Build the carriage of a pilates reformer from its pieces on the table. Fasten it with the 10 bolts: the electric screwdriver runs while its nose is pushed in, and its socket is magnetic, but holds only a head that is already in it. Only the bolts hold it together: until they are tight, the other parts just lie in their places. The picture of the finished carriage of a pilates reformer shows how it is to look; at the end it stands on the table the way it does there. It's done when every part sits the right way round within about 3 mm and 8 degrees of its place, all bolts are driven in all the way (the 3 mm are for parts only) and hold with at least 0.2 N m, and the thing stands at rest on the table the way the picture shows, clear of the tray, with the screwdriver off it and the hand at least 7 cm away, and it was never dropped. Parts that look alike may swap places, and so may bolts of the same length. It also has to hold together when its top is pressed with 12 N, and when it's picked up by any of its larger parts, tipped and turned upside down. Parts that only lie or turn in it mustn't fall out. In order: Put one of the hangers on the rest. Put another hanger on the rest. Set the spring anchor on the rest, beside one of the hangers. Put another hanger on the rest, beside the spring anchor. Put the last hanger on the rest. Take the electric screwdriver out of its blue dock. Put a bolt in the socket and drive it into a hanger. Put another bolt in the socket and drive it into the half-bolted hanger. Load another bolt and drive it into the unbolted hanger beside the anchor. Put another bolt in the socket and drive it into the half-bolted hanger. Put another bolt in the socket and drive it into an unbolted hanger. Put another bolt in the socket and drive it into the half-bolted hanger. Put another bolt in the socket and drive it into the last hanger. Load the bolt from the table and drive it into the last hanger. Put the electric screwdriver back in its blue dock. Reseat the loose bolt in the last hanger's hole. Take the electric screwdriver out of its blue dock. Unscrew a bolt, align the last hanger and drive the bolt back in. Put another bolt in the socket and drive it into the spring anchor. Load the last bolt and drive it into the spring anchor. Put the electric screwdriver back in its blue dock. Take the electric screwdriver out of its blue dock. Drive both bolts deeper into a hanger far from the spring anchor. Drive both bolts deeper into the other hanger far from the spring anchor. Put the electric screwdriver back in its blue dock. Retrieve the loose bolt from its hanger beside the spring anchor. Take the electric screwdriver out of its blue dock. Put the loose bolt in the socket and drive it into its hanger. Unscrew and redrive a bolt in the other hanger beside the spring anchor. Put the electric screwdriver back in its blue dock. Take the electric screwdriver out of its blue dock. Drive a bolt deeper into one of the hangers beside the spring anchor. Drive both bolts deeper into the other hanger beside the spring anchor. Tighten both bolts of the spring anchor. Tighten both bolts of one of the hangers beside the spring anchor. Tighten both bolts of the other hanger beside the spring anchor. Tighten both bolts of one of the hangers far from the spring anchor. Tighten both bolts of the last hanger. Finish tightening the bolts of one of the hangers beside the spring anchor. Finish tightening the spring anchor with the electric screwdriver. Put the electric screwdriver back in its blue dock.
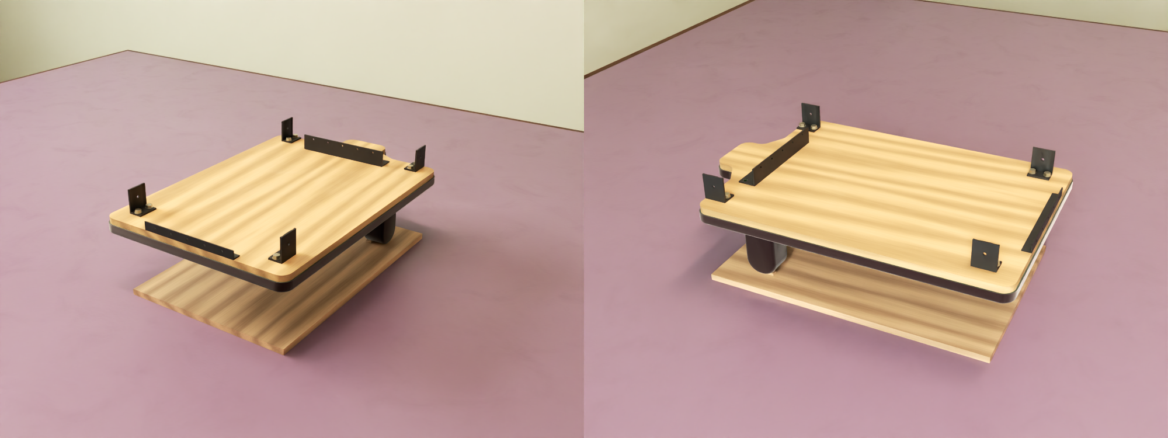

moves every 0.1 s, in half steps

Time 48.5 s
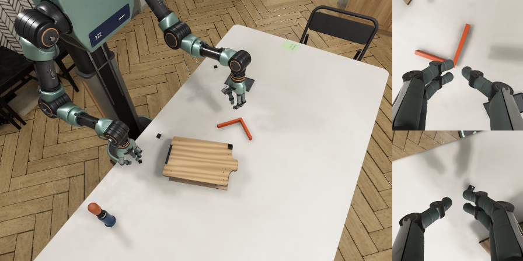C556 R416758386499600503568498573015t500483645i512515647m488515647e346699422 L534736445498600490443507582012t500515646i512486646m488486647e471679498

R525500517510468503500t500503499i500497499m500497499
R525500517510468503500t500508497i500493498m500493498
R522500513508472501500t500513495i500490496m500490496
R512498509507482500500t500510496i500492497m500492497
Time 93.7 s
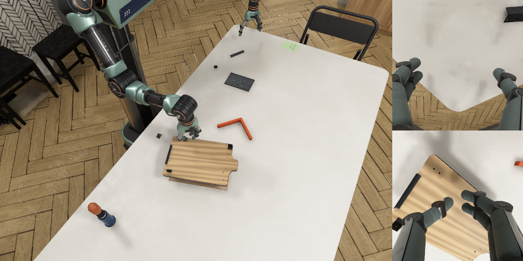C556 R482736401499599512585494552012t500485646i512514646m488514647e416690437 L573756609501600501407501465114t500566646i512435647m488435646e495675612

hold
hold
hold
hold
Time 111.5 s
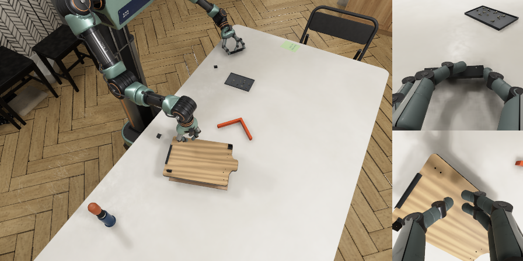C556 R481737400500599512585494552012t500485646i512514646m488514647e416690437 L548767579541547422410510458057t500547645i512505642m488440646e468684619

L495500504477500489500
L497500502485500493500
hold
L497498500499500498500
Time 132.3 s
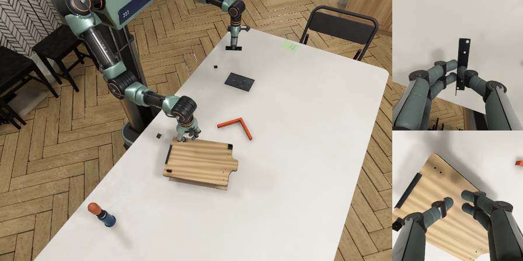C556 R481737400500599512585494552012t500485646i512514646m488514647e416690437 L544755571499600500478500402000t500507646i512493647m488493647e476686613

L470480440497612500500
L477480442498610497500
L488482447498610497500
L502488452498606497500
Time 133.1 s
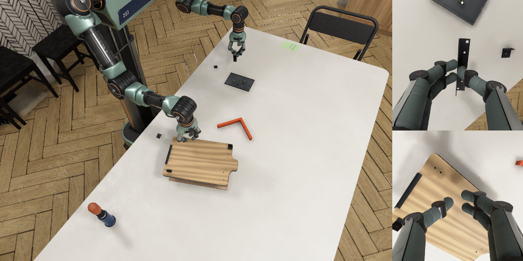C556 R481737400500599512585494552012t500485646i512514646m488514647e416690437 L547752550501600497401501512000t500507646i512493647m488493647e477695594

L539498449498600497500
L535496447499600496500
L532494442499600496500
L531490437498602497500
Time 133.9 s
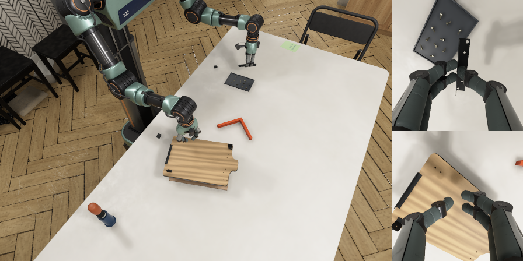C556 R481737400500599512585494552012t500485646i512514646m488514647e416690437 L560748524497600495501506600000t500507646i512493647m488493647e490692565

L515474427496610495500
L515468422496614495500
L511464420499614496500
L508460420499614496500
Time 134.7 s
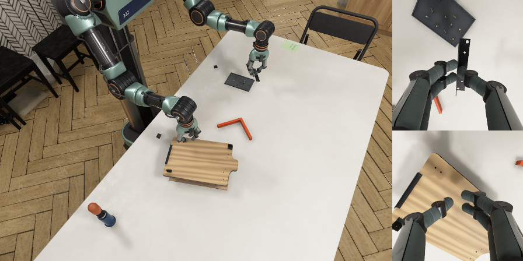C556 R481737400500599512585494552012t500485646i512514646m488514647e416690437 L563734493496600499600504504000t500507646i512493647m488493647e498678538

L498476467500556497500
L499484481499534498500
L498492494499516498500i500505498
hold
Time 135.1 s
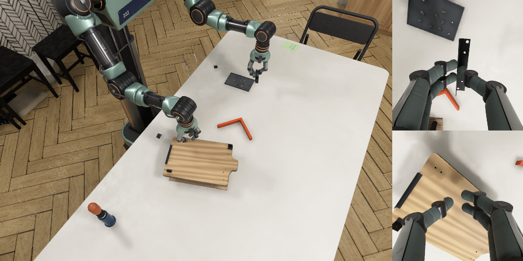C556 R481737400500599512585494552012t500485646i512514646m488514647e416690437 L563732489496600499598504482000t500507646i512493647m488493647e499674534

L498498504500500500500
hold
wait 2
B500498500
B501492500
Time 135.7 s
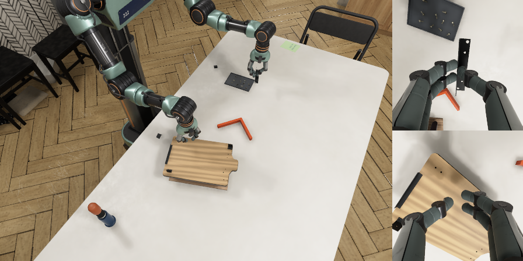C556 R481737399500599512585494552012t500485646i512514646m488514647e416690437 L563732489496600499598504482000t500507646i512493647m488493647e499674534

B503484500
B505475500
L495496494 B506465500
B507457501
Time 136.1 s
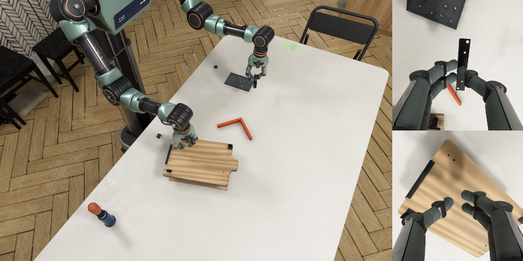C556 R477737389499599512585494552012t500485646i512514646m488514647e413690428 L559732479496600499598504482000t500507646i512493647m488493647e496674525

B508450501
B510444501
B510438500
B511434500
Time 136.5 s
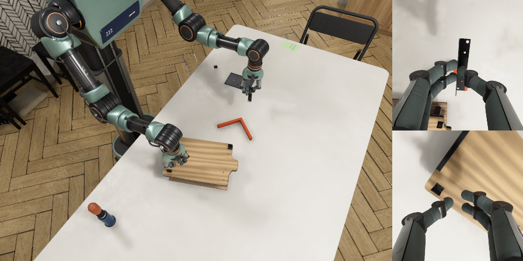C556 R468737367499599512585494552012t500485646i512514646m488514647e404690407 L550732457496600499598504482000t500507646i512493647m488493647e487674504

B512430501
B513428501
B512427501
B512427500
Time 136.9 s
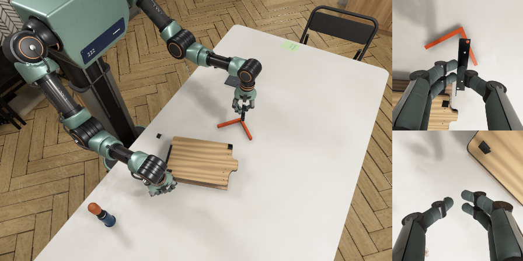C556 R458737339500599512585494552012t500485646i512514646m488514647e394690380 L539732429496600500598504482000t500507646i512493647m488493647e476674477

B512427501
B512429501
B511434500
B511437500
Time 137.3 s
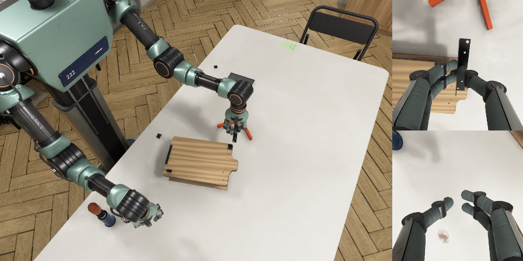C556 R447737312500599512585494552012t500485646i512514646m488514647e383690352 L528732402496600500598504483000t500507646i512493647m488493647e465674450

B510442501
B509449501
B507455500
B506463500
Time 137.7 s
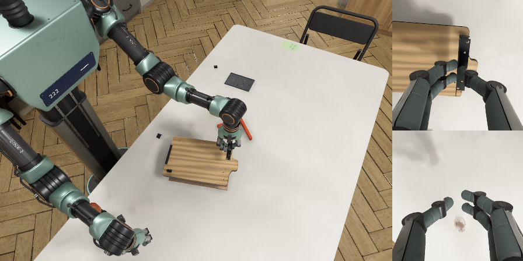C556 R439737292500599513585494552012t500485646i512514646m488514647e375690332 L521732383496600500598504483000t500507646i512493647m488493647e457674430

B505470500
B504481500
B502490500
hold
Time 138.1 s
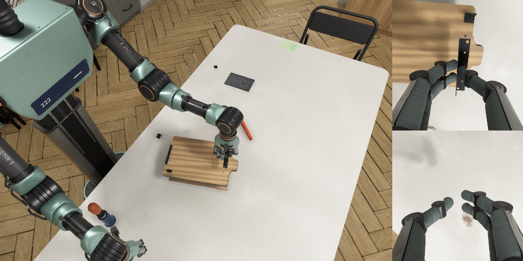C556 R437737285500599513585494552012t500485646i512514646m488514647e372690323 L518732376496600500598504483000t500507646i512493647m488493647e454674421

hold
hold
hold
hold
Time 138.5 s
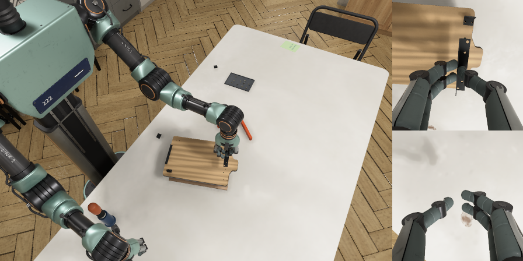C556 R437737286499599512585494552012t500485646i512514646m488514647e372690323 L519732377496600499598504483000t500507646i512493647m488493647e454674421

hold
hold
hold
hold
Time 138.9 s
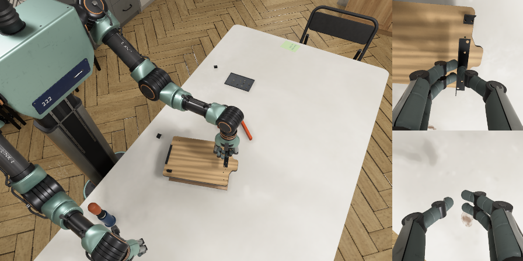C556 R437737286500599512585494552012t500485646i512514646m488514647e372690323 L518732376496600499598504483000t500507646i512493647m488493647e454674421

hold
Lm500503499
L498500501
L497506502
L497514502
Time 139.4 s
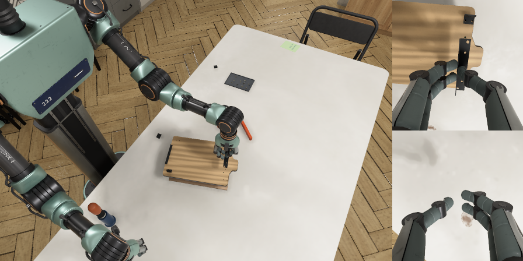C556 R437737286499599512585494552012t500485646i512514646m488514647e372690323 L518732376496600499598504483000t500507646i512493647m488492647e454674421

L498524504
L498532504
L498532504
L497528502
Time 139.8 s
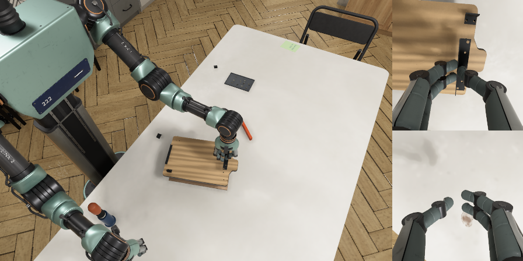C556 R437737286499599512585494552012t500485646i512514646m488514647e372690323 L518739377496600500598504483000t500507646i512493647m488492647e454674421

L498518501
L498508501
hold
hold
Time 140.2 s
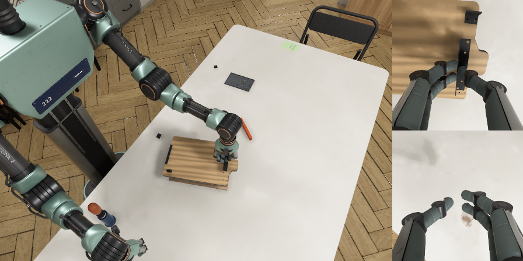C556 R437737286499599512585494552012t500485646i512514646m488514647e372690323 L518742377496600499598504483000t500507646i512493647m488492647e454674421

hold
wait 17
Li500505497
hold
Li500505498
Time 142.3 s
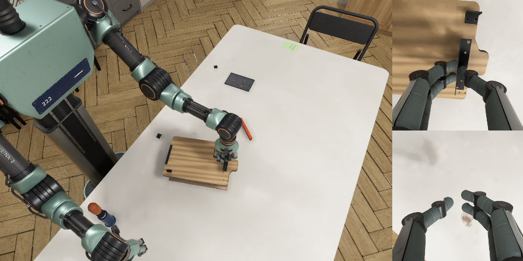C556 R437737286499599512585494552012t500485646i512514646m488514647e372690323 L518742377496600499598504483000t500507646i512493646m488492647e454674421

Lm500504498
hold
hold
hold
Lm500504499
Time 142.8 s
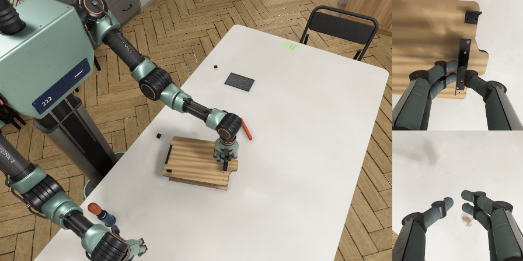C556 R437737286499599512585494552012t500485646i512514646m488514647e372690323 L518742377496600499598504483000t500507646i512493647m488493647e454674421

hold
hold
hold
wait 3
Lm500504498
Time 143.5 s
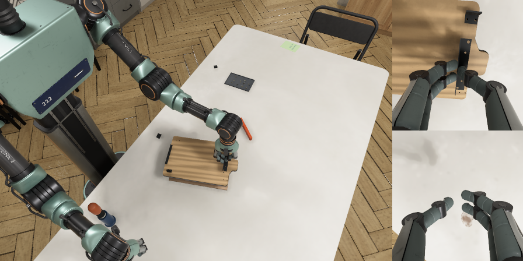C556 R437737286499599512585494552012t500485646i512514646m488514647e372690323 L518742377496600499598504483000t500507646i512493647m488492647e454674421

hold
hold
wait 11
Li500504498
L497498502
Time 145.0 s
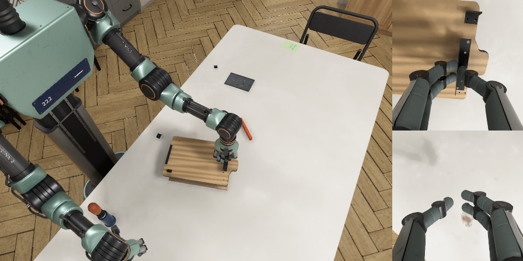C556 R437737286499599512585494552012t500485646i512514646m488514647e372690323 L518742377496600499598504483000t500507646i512493647m488493647e454674421

L497504502498502501500
L497510502
L496516505497500500500
L495518504497500500500
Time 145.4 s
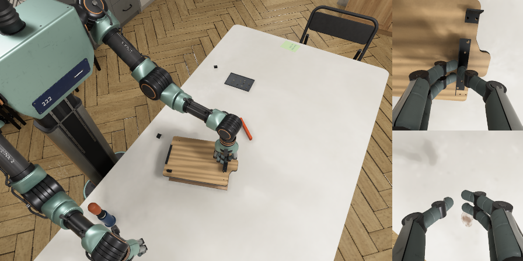C556 R437737286499599512585494552012t500485646i512514646m488514647e372690323 L518744377496600498598504482000t500507646i512493647m488493647e454674421

L495518504
L497510500
hold
L496500501
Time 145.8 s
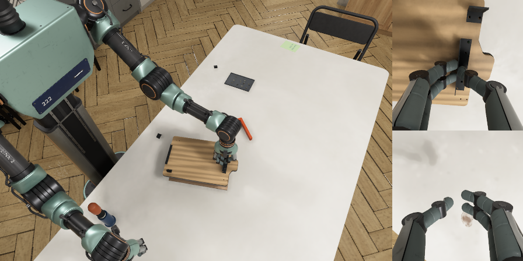C556 R437737286500599512585494552012t500485646i512514646m488514647e372690323 L518747377495600498598504482000t500506645i512494646m488494646e455674421

L497500502
hold
L500498500
hold
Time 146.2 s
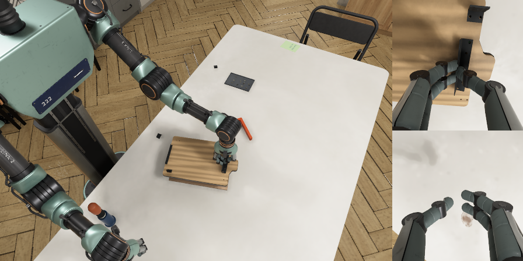C556 R437737286500599512585494552012t500485646i512514646m488514647e372690323 L518747377495600498598504482000t500504644i512495645m488494646e455674421

L500498500
L498498504
L497498502
hold
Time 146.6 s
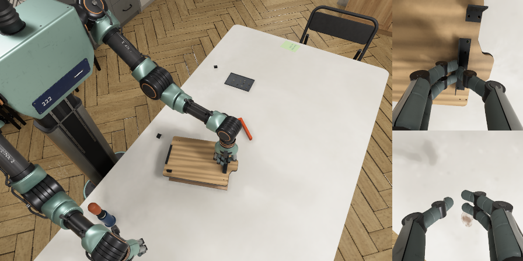C556 R437737286499599512585494552012t500485646i512514646m488514647e372690323 L518747377496600498598504482000t500504644i512495646m488495646e455673421

L498498501
L501498502
L500498503
Lt500499500
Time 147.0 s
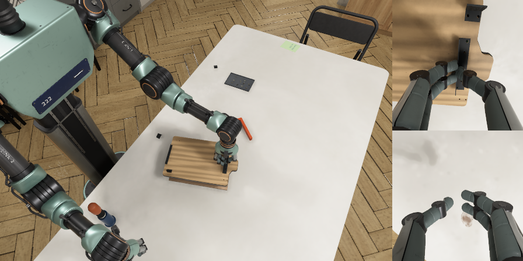C556 R437737286500599512585494552012t500485646i512514646m488514647e372690323 L518747376495600498598504482000t500504644i512495646m488495646e456673421

Lt500501500i500501500m500501500
Lt500502500i500499500m500499500
L497498502t500503500i500497500m500497500
Lt500507500i500493500m500493500
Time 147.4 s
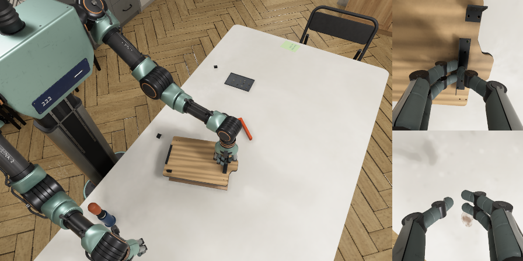C556 R437737286500599512585494552012t500485646i512514646m488514647e372690323 L518747377495600498598504482000t500507645i512494646m488494646e455673421

Lt500508500
Lt500506501i500494501
Lm500497501
Lt500502501
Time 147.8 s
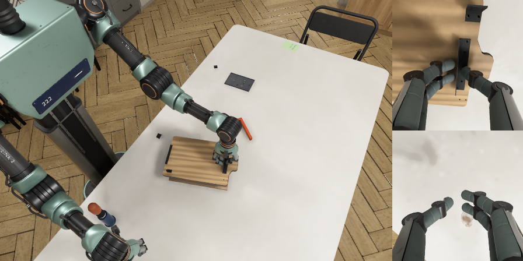C556 R437737286500599512585494552012t500485646i512514646m488514647e372690323 L518747377495600498598504482010t500514646i512487646m488487647e455673421

L497496502t500501500m500499500
L497492502
L497482502
L495474504
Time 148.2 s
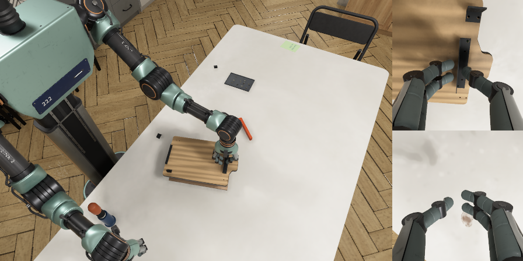C556 R437737286499599512585494552012t500485646i512514646m488514647e372690323 L518745377496600498598504482012t500515645i512487647m488486646e455674421

L497466502
L497464502
L498468501
L497474502
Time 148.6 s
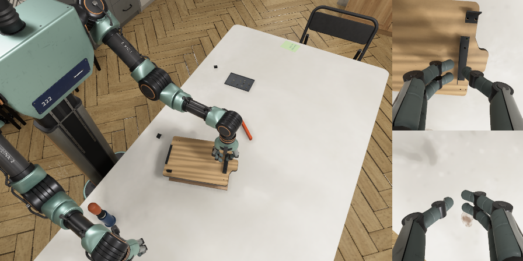C556 R437737286499599512585494552012t500485646i512514646m488514647e372690323 L518739377496600498598504482012t500515645i512487647m488486646e454675422

L498484501
hold
hold
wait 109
L498496504t500503500i500496500m500496500
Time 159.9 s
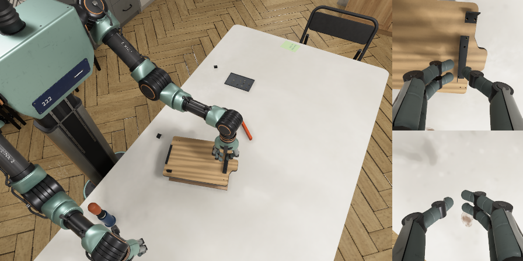C556 R437737286499599512585494552012t500485646i512514646m488514647e372690323 L518738377495600498598504482012t500515645i512486647m488486646e454675422

L500492513500496500500t500512500i500488500m500488500
L502488523500490500500t500520500i500480500m500480500
L503480545500482500500t500525500i500475500m500475500
L504474566500476500500t500527500i500472500m500473500
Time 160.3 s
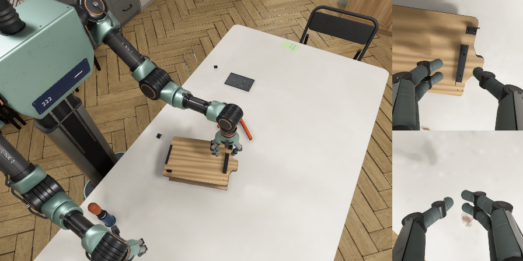C556 R437737286499599512585494552012t500485646i512514646m488514647e372690323 L519735383496600497600504491055t500537646i512465647m488465647e453677425

L503480588500468500500t500527500i500472500m500472500
L501488599500460500500t500525500i500473500m500473500
L490502607500454500500i500481499m500481499
L478512608500450500500t500511499
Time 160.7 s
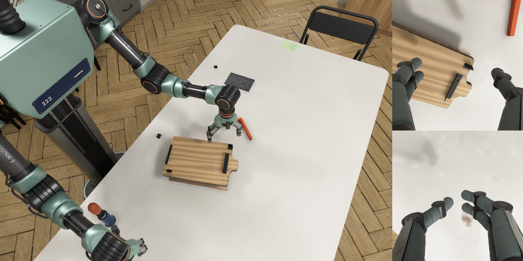C556 R437737286499599512585494552012t500485646i512514646m488514647e372690323 L518734402497600496598503519113t500565646i512435647m488435647e451686439

L466514609502448499500
L458510608502450499500
L449504600503454498500t500501500m500499500
L442498593503456498500
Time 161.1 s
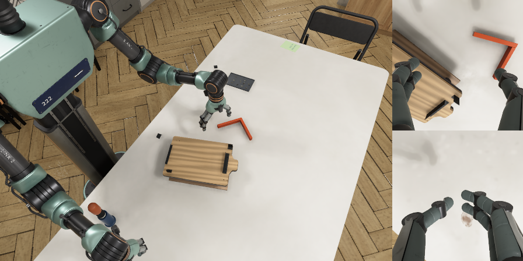C556 R437737286499599512585494552012t500485646i512514646m488514647e372690323 L509736424501600497585501552118t500569645i512433646m488433646e442693461

L433490584504460499500
L424486579504462499500
L418494563503468500500
L412508550504470502500
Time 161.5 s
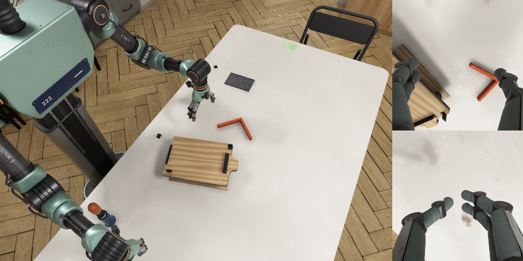C556 R437737286499599512585494552012t500485646i512514646m488514647e372690323 L494734439502600500569499572119t500569646i512433646m488433646e432693483

L413526527502474503500
L412540513501478502500
L407554502500478500500
L407558499500478500500
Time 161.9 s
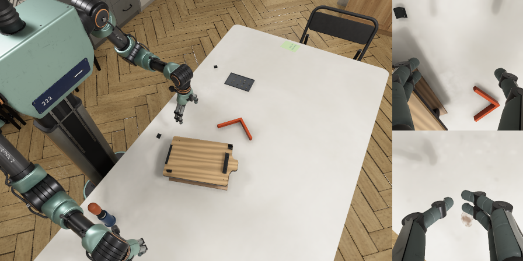C556 R437737286499599512585494552012t500485646i512514646m488514647e372690323 L476743441502600501556498583119t500569646i512433646m488433646e417694491

L404556499500478500500
L401554501500476500500
L408546503500478500500
L420536507502480499500
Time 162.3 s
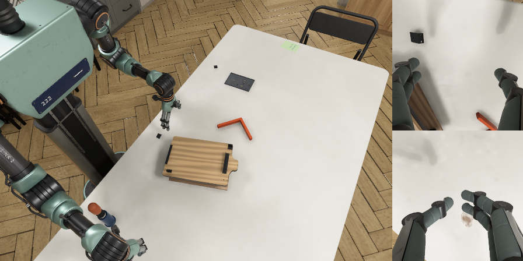C556 R437737286499599512585494552012t500485646i512514646m488514647e372690323 L457754441502600502542498591119t500569646i512433646m488433646e395696489

L442524508502484499500
L460512507500490500500
L479506505500494500500
hold
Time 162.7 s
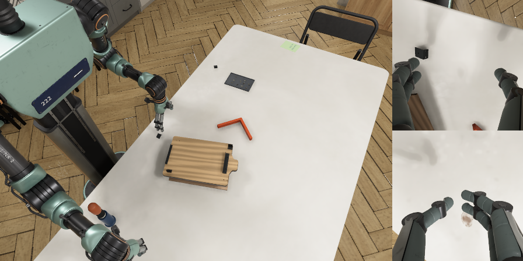C556 R437737286499599512585494552012t500485646i512514646m488514647e372690323 L450757442502600502536497593119t500569646i512433646m488433646e385694488

hold
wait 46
L497500500
L497508500500498500500
L496518498500496500500
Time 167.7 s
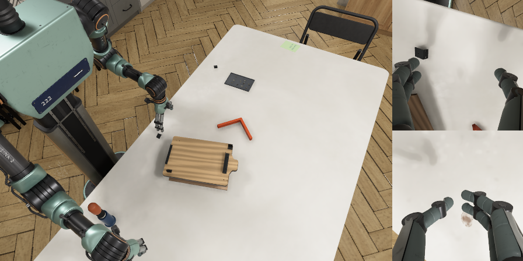C556 R437737286499599512585494552012t500485646i512514646m488514647e372690323 L450758442502600502535497593119t500569646i512433646m488433646e385694487

L496524498499494498500
L498526497
L497524500500498500500
L498522501
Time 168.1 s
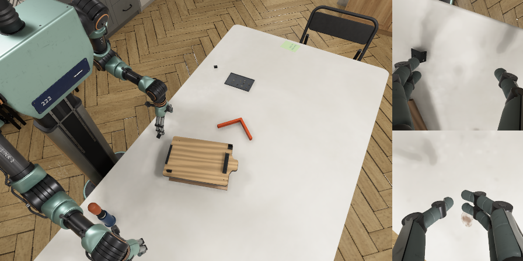C556 R437737286499599512585494552012t500485646i512514646m488514647e372690323 L449763442502600502533497594119t500569646i512433646m488433646e384695485

L498518501
L500516500
hold
L498502501
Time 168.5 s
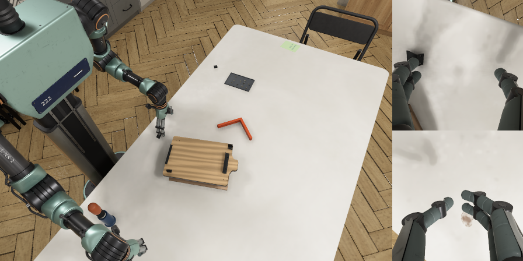C556 R437737286500599512585494552012t500485646i512514646m488514647e372690323 L449766442502600502533498594119t500569646i512432646m488433646e384695484

L501500504
L504498509
L506498511i500501501
L506498511i500502501
